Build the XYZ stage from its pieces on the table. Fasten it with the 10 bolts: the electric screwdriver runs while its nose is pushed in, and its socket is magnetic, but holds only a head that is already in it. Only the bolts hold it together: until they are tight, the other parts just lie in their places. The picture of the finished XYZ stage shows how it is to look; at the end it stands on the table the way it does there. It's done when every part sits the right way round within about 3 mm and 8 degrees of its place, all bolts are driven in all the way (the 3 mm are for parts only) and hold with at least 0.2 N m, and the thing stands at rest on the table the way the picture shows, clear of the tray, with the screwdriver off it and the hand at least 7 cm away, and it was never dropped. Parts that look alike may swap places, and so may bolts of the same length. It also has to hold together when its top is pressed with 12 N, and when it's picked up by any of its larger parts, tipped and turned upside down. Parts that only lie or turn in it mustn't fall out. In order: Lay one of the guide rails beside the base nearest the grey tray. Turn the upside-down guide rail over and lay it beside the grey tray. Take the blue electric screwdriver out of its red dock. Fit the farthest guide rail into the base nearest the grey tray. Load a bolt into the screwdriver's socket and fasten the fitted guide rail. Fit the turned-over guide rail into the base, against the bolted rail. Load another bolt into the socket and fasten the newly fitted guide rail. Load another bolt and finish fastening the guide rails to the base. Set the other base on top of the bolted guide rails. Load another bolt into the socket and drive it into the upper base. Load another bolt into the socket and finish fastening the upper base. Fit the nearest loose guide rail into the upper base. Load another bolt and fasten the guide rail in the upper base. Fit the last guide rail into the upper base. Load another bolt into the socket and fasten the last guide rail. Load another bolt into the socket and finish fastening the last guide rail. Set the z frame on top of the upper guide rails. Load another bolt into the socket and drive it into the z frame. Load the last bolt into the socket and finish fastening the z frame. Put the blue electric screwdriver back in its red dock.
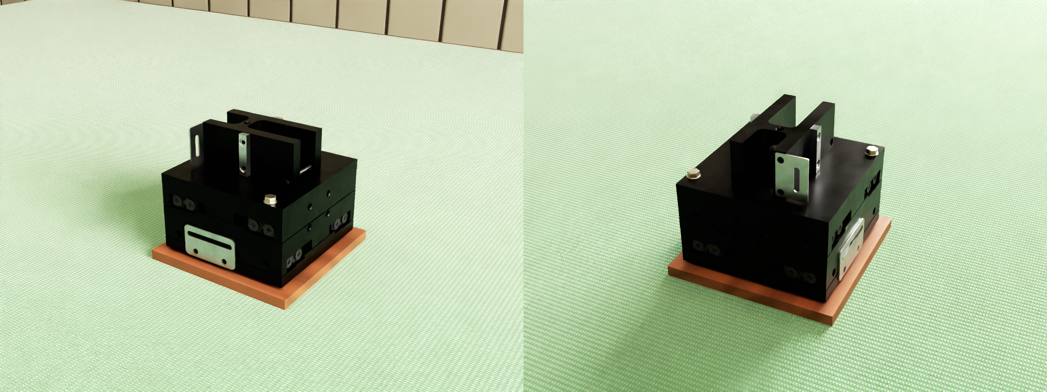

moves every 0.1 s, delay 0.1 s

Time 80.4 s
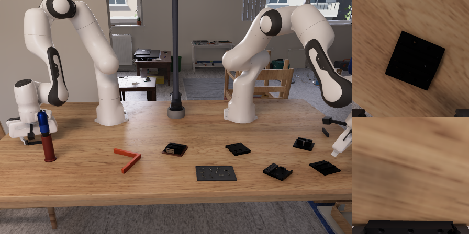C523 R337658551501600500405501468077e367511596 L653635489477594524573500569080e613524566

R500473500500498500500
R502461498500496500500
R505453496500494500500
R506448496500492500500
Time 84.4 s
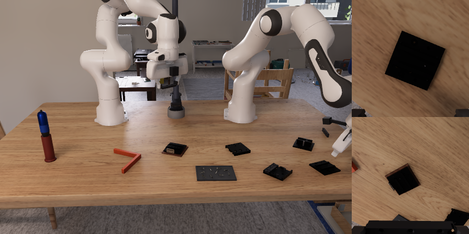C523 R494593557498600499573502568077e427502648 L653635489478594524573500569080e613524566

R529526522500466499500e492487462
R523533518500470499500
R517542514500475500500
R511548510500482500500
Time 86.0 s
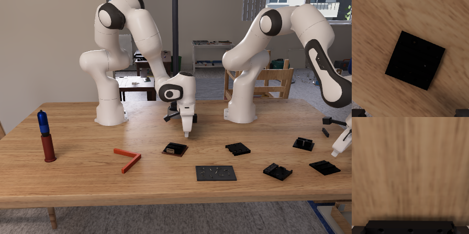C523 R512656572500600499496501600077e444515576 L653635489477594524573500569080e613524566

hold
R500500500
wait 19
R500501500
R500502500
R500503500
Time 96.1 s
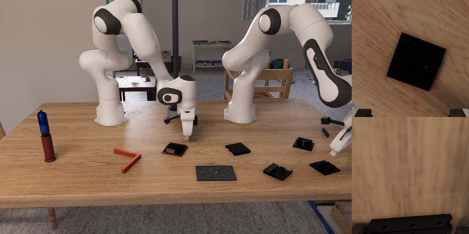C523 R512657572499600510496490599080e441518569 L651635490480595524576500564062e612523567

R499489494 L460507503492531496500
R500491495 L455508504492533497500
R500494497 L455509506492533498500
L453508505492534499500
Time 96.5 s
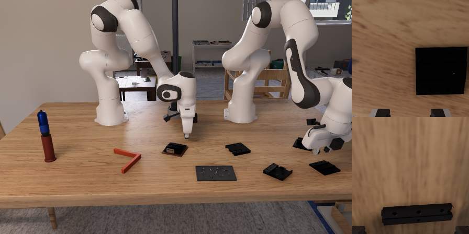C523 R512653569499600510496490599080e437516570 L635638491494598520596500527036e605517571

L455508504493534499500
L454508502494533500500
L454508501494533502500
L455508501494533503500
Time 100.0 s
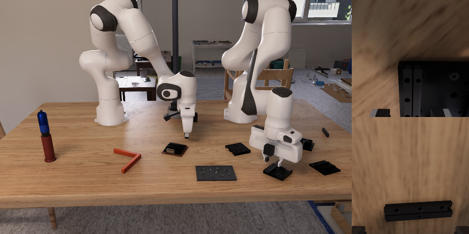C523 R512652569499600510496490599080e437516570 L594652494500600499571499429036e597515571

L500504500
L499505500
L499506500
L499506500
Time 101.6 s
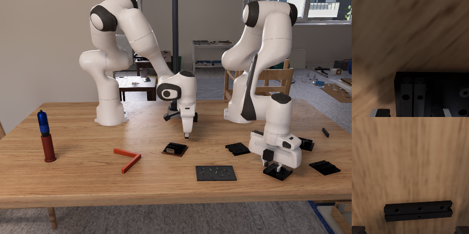C523 R512652569499600510496490599080e437516570 L594658494500600499571499429036e597519567

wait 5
L500500500501500500477
hold
hold
hold
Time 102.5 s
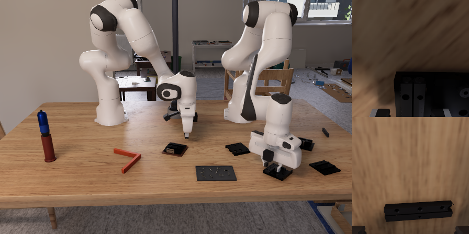C523 R512652569499600510496490599080e437516570 L594658494500600499571500429035e597519567

hold
hold
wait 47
R499498498501504500500
R498494496502509499500
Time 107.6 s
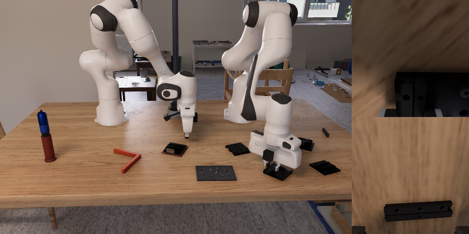C523 R512652569499600510496490599080e437516570 L594658494500600499571500429022e597519567

R496489492503517497500 L500498500
R495484489505526495500 L500494500
R493483486506531494500 L498487500500498499500
R492483485508533494500 L495482501501495498500
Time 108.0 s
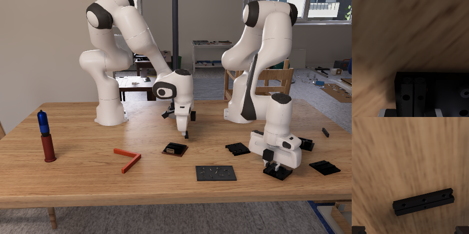C523 R511648566506599514521485597080e432513572 L594657494500600500571500429022e597519568

R492484485510533495500 L486480504504488497500
R492486485511532495500 L476481507507479495500
R493486485512532495500e476498497 L468482509508472495500
R493486486513532496500 L463483510508469496500
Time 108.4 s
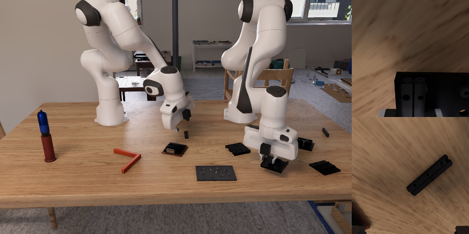C523 R507641560522595519562471573080e421510572 L588649495503600505583500444022e592514572

R493486486514531497500 L462482509506467497500
R492487485516530497500 L460481508505467498500
R492487484517529497500 L460481508503466500500
R492488485518529497500 L459481508502466500500
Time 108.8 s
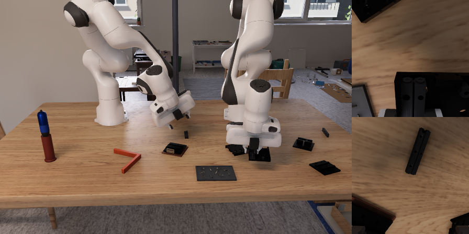C523 R504634553538589524585456529080e410510570 L572642500502599516600500490022e584511577

R493488486520528498500 L460481508502466501500
R493488486521527498500 L460482509503467501500
R492487485521527499500 L461482509504467502500
R492487486522526499500e477505501 L459482509505467504500
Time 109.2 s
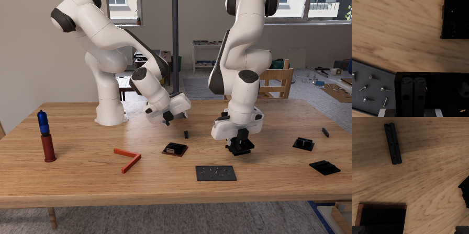C523 R501629547552580529585453478080e397514568 L555634503492598518591500541022e580508582

R492488486523525499500 L461483509506467507500
R492489485524524499500 L462484509508469509500
R492489485526522499500 L464484508508470512500
R492488485527521500500 L464484508508471516500
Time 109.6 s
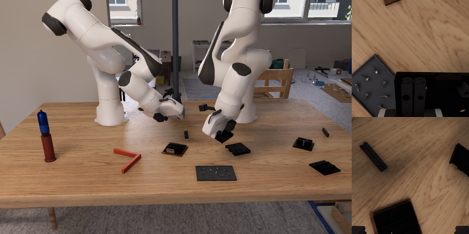C523 R498624541565569532567468433080e387516568 L538627507474595518560501580022e579505587

R492488485527521500500 L467485507508473520500
R492488485527520500500e491502503 L469487506507475523500
R492489484528518501500 L471487504505477525500
R492489485529517501500 L473486504503478527500
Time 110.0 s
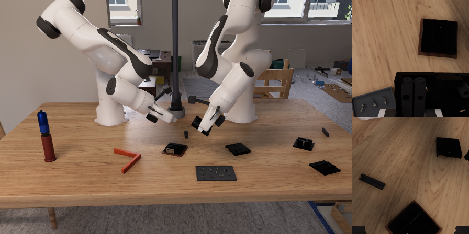C523 R494619534576555535541502409080e382518569 L523621511443582511522502598022e579503590

R492490485530516501500 L475487503502480529500
R492490484531515500500 L477489502500482530500
R492490484531514500500 L479489502497483530500
R491490484531513501500 L480489503494483530500
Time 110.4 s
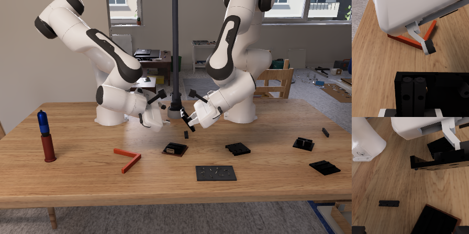C523 R491614528584540537518545412080e379519569 L511616512415552492491501600022e580503591

R492491485532511501500 L483490502493485529500
R492492485532510501500 L486491501493487527500
R492493485533508501500 L491493500495490520500
R492493485533507501500 L496496500497494512500
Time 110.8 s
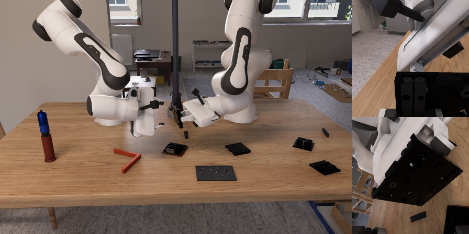C523 R487610521590524537502581442080e377522567 L503611514406512468468501595022e580505587

R493496487532506501500 L499498499498497505500
R495499489529505501500 L500499500499499502500
R501501493522503500500
R510501499512501500500
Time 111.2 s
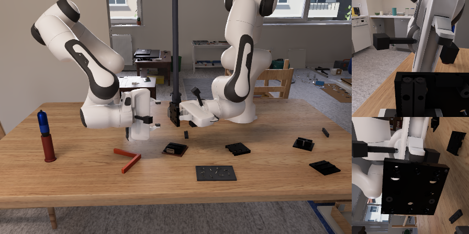C523 R484608515593508536496599487080e376526564 L502610514407501463463500593022e580506584

R517501505505500500500
R519501507
R516501506
R511500504
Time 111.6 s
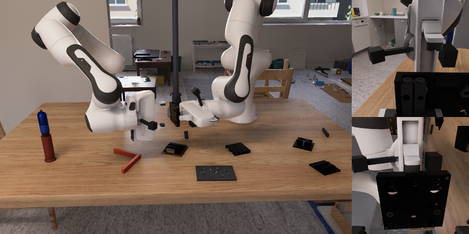C523 R490609516593504536496600499080e378529561 L502610514407500463463500593022e580506584

R505500502
hold
hold
R500500500
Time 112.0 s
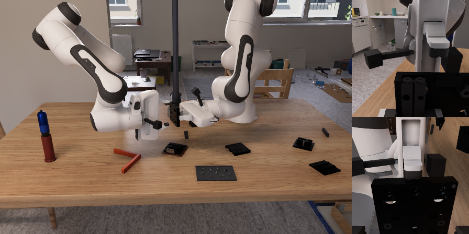C523 R493609517593504536496600499080e379529560 L502610514407500463463500593022e580506584

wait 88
R501500501
R502500501
R503501502
R504501502
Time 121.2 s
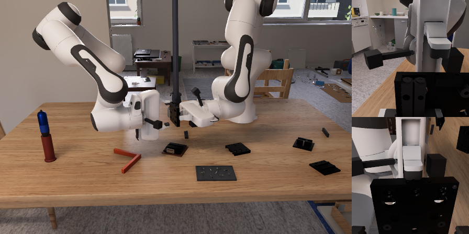C523 R494609518593504536496600499080e379529560 L502610514407500463463500593022e580506584

R505501502
R505501502
R504501502
R504500503500500499500
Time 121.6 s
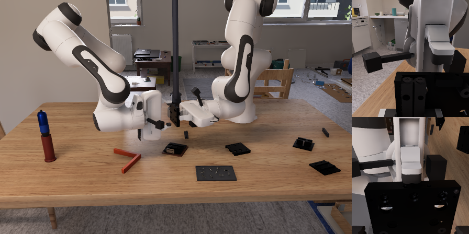C523 R496610519593504536496600498080e379529559 L502610514407500463463500593022e580506584

R503499502
R503499501
R503499501
R503500501
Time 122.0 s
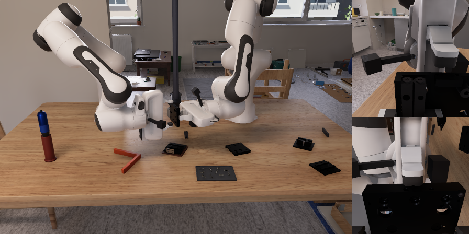C523 R497609519593503536497600498080e380530559 L502610514407500463463500593022e580506584

R502502500
R501504500
R500504500500500499500
R500502500501500498500
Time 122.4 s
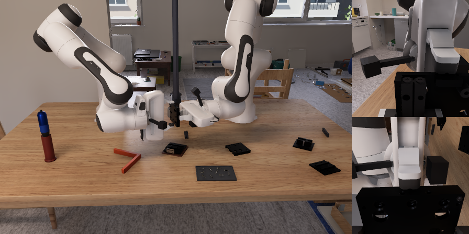C523 R498610520593503536497600498080e380531558 L502610514407501463463500593022e580506584

R501501500501500498500
R501501501501500498500
R501501501501500498500
R501501501501500498500
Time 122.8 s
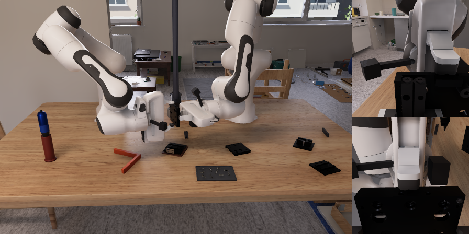C523 R498611520593499536501600500080e379533557 L502610514407501463463500593022e580506584

hold
hold
R500501500500500500500
hold
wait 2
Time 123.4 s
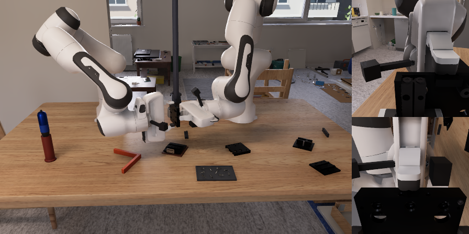C523 R499611520593497536503600500080e379534556 L502610514407501463463500593022e580506584

hold
hold
hold
R500501501500500500490
hold
hold
R500501500
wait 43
L500499500500500500515
L500499500500500500511
